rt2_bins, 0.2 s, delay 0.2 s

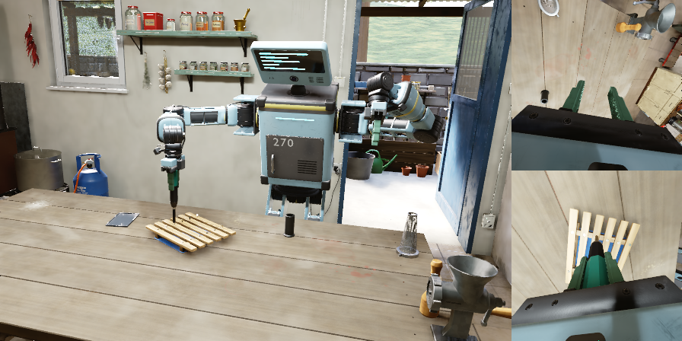R 466 -428 202, -1 -1 -100, -100 7 1, 29. L 456 331 442, 42 0 -91, 91 0 42, 44. Base. Camera 1877 246 691, -94 -22 -26, -24 97 3

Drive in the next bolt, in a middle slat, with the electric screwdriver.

0 128 128 128 128 128 128 254 128 128 128 128 128 128 154 128 128 128
